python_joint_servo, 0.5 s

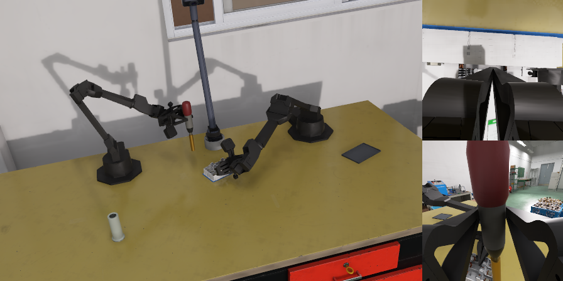R joints 92 -21 144 65 -60 129, 210 -138 275, 77 64 4, 64 -77 2, 31. L joints 50 57 54 58 95 -118, 251 -30 39, -83 -33 -45, 36 -93 1, 0. Camera 1875 -344 1095, -86 15 -49, 23 97 -10
right.servo_j([1.603, -0.361, 2.505, 1.131, -1.053, 2.260])
right.gripper.move(0.031)
left.servo_j([0.877, 0.995, 0.950, 1.016, 1.662, -2.057])
left.gripper.move(0.000)

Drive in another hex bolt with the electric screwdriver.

right.servo_j([1.580, -0.101, 2.298, 1.032, -1.005, 2.338])
right.gripper.move(0.021)
